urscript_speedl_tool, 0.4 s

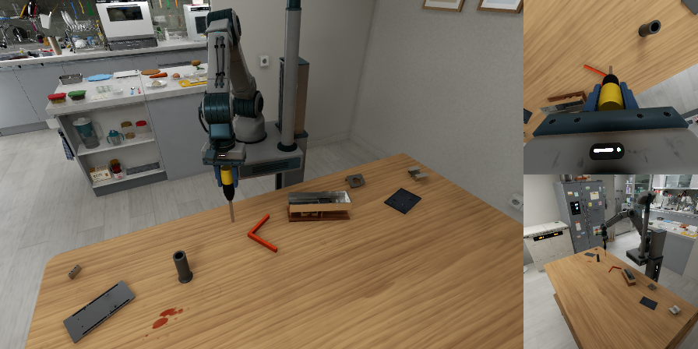R -106 480 622, 1 100 -1, -99 1 10, 34. Base. Camera 811, -1 59 81, 100 2 0

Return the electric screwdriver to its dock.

speedl(in_tool([0.129, 0.185, 0.005, 0.00, 0.00, 0.33]), a=5)
rq_move(255)
set_base([0.000, 0.000, 0.000])
